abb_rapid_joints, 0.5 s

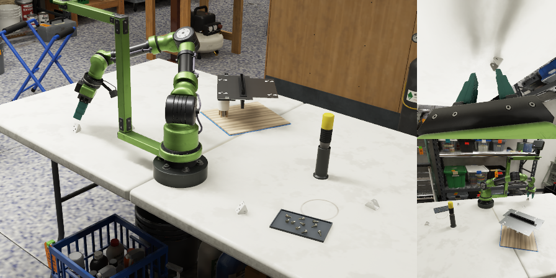R joints -34 64 74 100 -79 55 -17, 3 500 819, -26 31 -92, -78 -63 1, 40. Camera -1131 -1054 1618, 69 58 -43, 65 -76 3
MoveAbsJ [-34.3,63.6,73.9,100.5,-78.8,55.4,-17.4], vmax, fine, tool0;
g_MoveTo 39.9;

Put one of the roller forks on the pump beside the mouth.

MoveAbsJ [-32.9,75.6,79.3,88.7,-70.4,70.0,-71.0], vmax, fine, tool0;
